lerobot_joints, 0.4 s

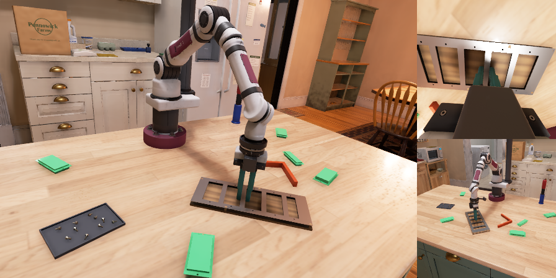R joints -1 51 88 -12 47 36, 461 8 19, 0 0 -100, -73 -68 0, 13. Camera 863 -447 431, -73 56 -39, 58 81 9
{"j1.pos": -1.1, "j2.pos": 51.3, "j3.pos": 87.8, "j4.pos": -12.4, "j5.pos": 47.0, "j6.pos": 35.9, "grip.pos": 16}

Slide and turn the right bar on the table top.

{"j1.pos": -1.0, "j2.pos": 50.1, "j3.pos": 88.9, "j4.pos": -12.4, "j5.pos": 47.1, "j6.pos": 40.2, "grip.pos": 0}
